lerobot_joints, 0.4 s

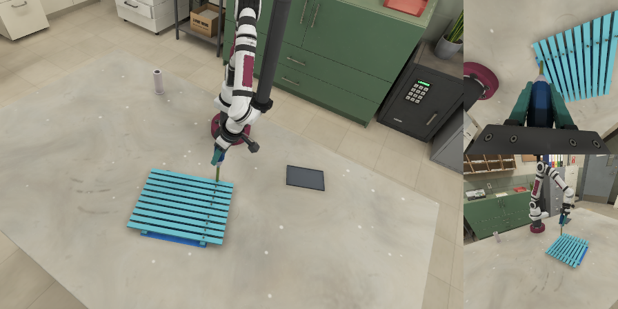R joints -32 15 120 -32 63 117, 272 112 158, -1 -25 -97, 100 -3 0, 34. Camera 809 435 902, -59 -30 -75, -54 84 9
{"j1.pos": -32.4, "j2.pos": 15.0, "j3.pos": 120.5, "j4.pos": -32.3, "j5.pos": 63.1, "j6.pos": 116.8, "grip.pos": 42}

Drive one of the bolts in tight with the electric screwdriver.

{"j1.pos": -33.5, "j2.pos": 13.6, "j3.pos": 122.4, "j4.pos": -33.5, "j5.pos": 60.4, "j6.pos": 109.7, "grip.pos": 0}
